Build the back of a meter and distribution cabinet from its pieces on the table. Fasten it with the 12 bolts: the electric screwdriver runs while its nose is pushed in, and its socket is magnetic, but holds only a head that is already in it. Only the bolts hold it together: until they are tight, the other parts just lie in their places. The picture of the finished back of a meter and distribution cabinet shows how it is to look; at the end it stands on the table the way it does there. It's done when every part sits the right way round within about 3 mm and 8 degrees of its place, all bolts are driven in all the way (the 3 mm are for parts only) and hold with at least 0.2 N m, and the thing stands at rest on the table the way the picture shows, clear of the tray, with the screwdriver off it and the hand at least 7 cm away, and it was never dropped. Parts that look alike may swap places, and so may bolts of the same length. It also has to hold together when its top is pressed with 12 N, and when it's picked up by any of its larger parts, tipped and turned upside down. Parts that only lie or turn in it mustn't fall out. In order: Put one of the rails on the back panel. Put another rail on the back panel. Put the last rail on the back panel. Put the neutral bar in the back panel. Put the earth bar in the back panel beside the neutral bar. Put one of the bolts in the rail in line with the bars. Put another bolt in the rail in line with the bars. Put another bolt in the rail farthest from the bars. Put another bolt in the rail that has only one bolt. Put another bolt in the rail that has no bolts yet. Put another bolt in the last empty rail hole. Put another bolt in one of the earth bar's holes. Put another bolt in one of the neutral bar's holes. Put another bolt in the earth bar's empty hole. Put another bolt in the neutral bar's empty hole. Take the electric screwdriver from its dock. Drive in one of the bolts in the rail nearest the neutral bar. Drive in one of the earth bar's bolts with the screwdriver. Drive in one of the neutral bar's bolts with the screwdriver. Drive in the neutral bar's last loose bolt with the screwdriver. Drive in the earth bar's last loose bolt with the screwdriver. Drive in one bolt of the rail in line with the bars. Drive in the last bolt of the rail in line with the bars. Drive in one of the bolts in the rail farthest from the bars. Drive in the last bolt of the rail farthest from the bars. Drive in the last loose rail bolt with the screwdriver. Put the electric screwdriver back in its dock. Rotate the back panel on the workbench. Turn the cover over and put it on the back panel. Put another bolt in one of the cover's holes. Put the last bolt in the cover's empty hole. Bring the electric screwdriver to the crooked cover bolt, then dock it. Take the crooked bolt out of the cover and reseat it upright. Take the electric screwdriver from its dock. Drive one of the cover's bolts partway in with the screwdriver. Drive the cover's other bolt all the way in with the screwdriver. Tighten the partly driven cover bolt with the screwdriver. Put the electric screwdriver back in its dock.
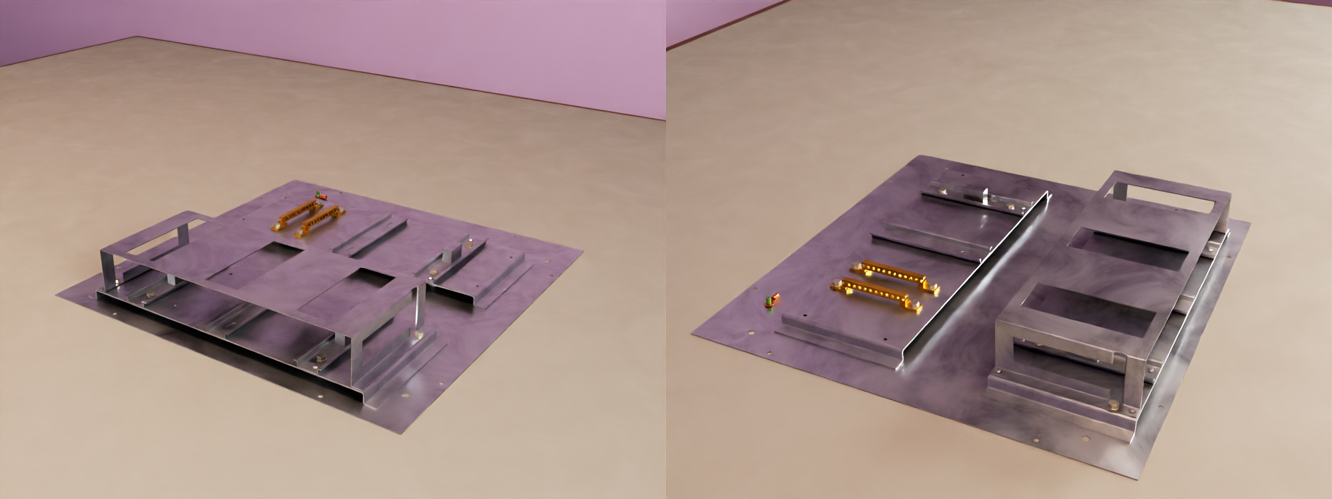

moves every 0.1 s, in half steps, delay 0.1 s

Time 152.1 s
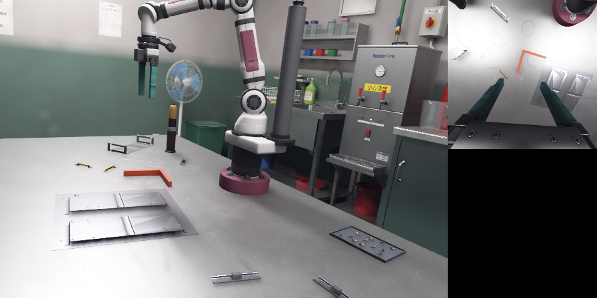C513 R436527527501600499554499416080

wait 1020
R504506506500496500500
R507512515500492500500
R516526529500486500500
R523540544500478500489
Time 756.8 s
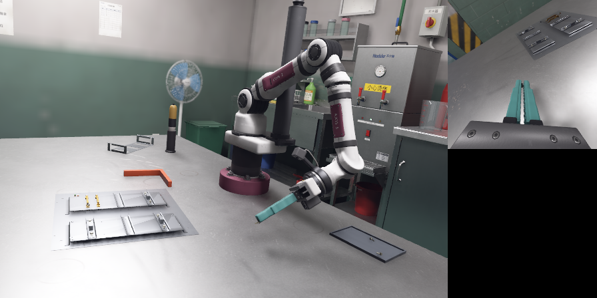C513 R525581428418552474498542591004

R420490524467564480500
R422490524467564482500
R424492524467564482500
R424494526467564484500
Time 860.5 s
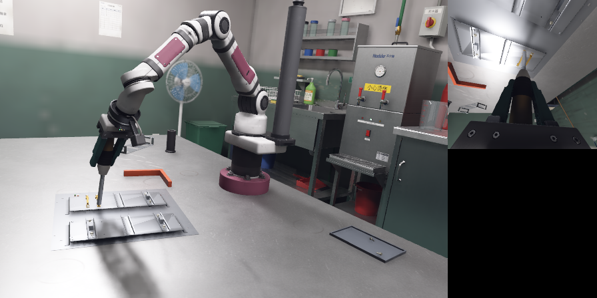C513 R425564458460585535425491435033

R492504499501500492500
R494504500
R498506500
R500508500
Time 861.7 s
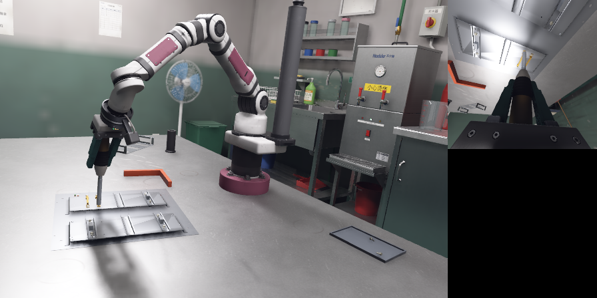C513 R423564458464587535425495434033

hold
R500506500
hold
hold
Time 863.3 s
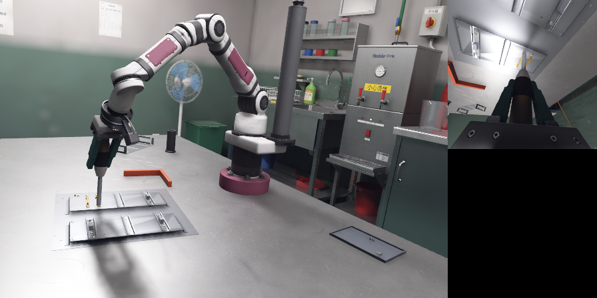C513 R423565458464587534425495434033

hold
R500508500
hold
hold
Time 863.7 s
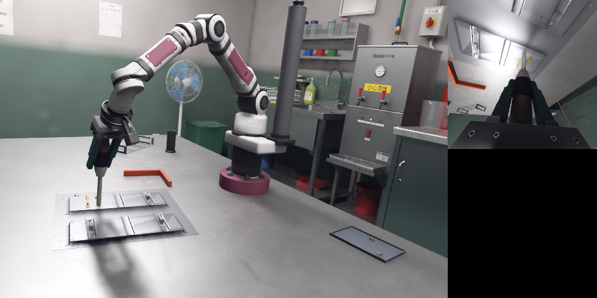C513 R423565458464587534425495434033

hold
hold
R500508500
hold
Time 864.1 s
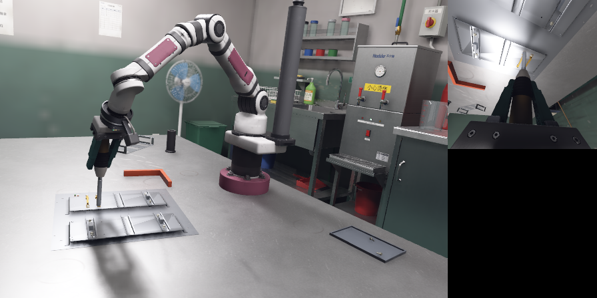C513 R423565458464587534425495434033

hold
hold
hold
hold
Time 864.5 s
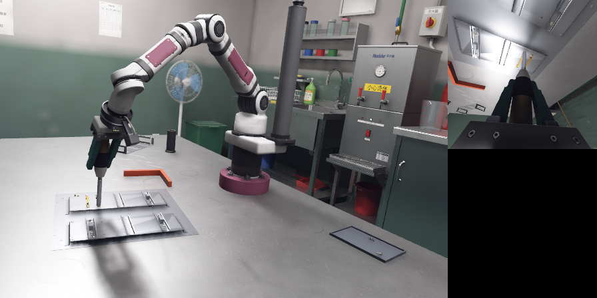C513 R423565458464587534425495434033

hold
hold
hold
hold
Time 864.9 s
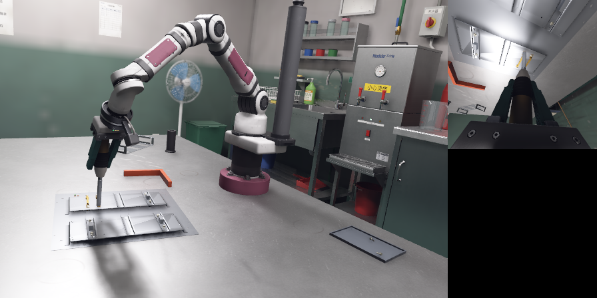C513 R423565458464587534425495434033

hold
hold
hold
hold
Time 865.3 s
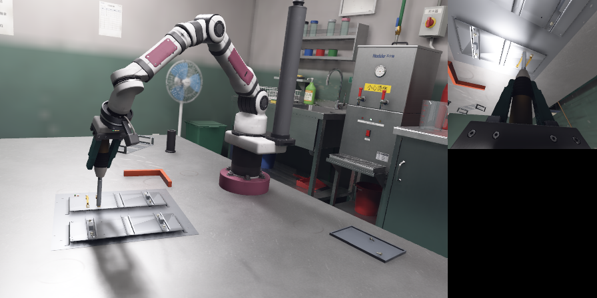C513 R423566458464587534425495434033

hold
hold
hold
hold
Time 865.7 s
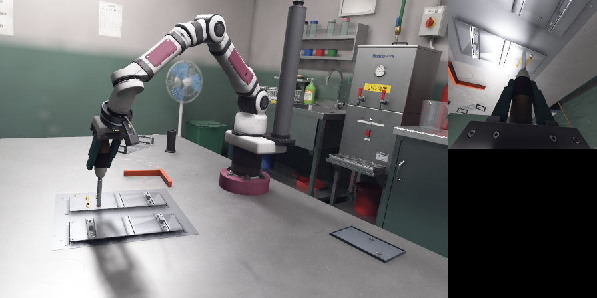C513 R423566458464587534425495434033

hold
hold
hold
hold
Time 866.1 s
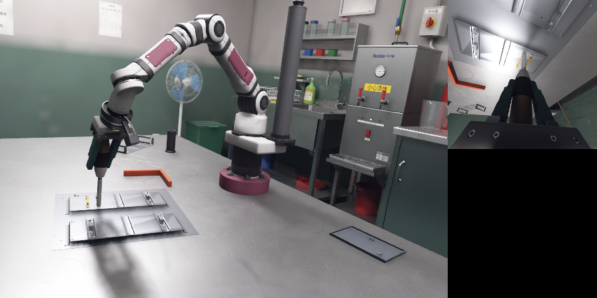C513 R423566458464587534425495434033

hold
hold
hold
hold
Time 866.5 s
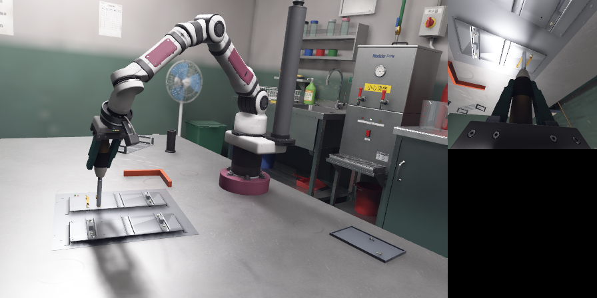C513 R423566458464587534425495434033

hold
hold
hold
hold
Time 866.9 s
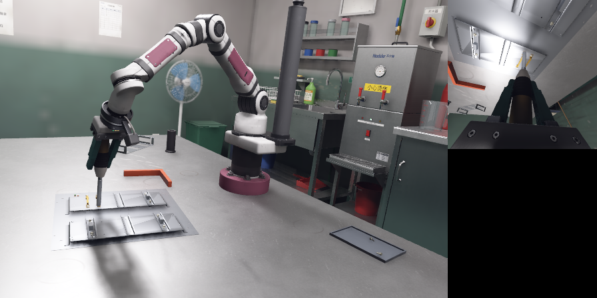C513 R423566458464587534425495434033

hold
hold
hold
hold
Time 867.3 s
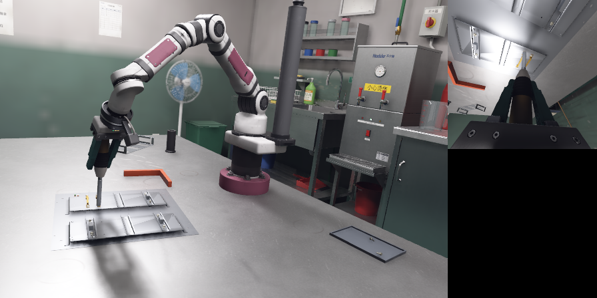C513 R423566458464587534425495434033

hold
hold
hold
hold
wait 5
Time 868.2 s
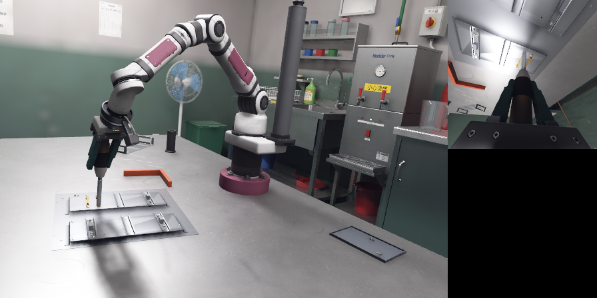C513 R423566458464587534425495434033

hold
hold
R500504500
R500500500
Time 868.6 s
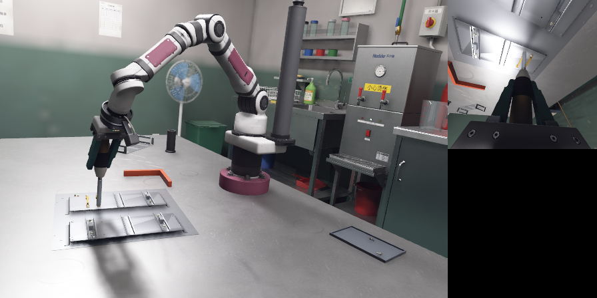C513 R423566458464587534425495434033

R500490500
R500480502
R495470508500500500500
R491464517
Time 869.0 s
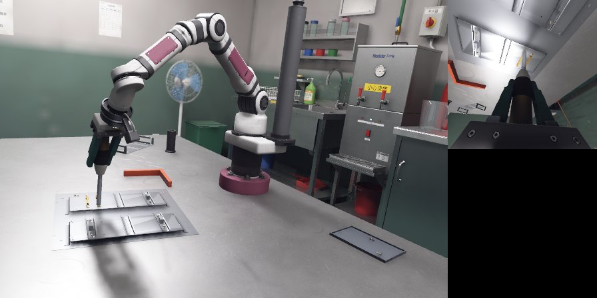C513 R423563458464587534425495434033

R484470531502502498500
R479478543
R477492546504502498500
R479502543504502496500
